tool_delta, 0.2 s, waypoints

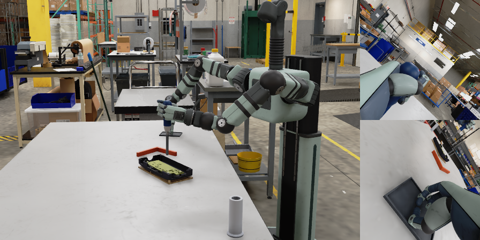R -52 589 2286, -1 100 -8, -8 -8 -99, 1, tips 15 28 90, 18 45 92, 5 37 56, -9 35 49. L -84 298 1613, -71 -16 69, 68 14 72, 0, tips 30 -55 85, 16 -29 64, 5 -27 62, -8 -24 58. Base. Camera 589, 0 22 98, 100 1 0

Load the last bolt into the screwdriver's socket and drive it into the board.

R501498502500500500503t500500501i498501500m500500507r500498506 L501500501500499500500t498492494i500493478m501490484r498486487 B500500500
